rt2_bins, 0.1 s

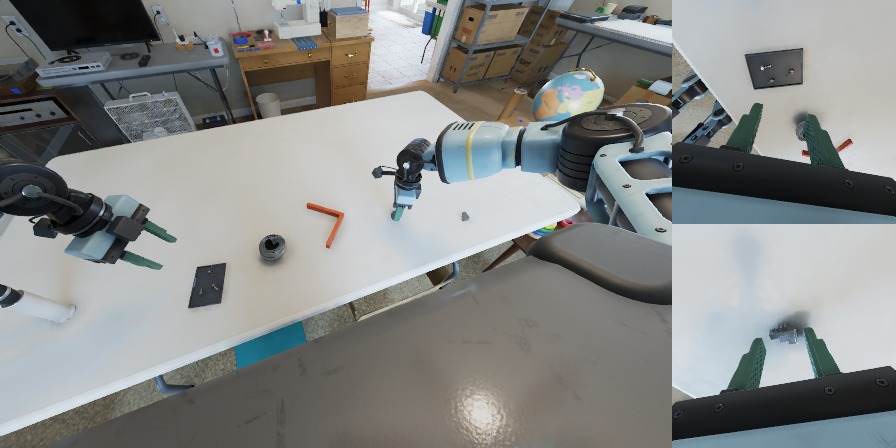R 539 -369 28, 0 0 -100, 88 -47 0, 46. L 510 235 174, 0 -26 -96, 88 -46 13, 50. Base. Head -20 53. Camera 166 -25 580, 56 -21 -80, -34 -94 0

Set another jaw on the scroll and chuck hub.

0 128 128 125 128 129 127 142 128 128 128 128 128 128 140 128 128 128 128 128
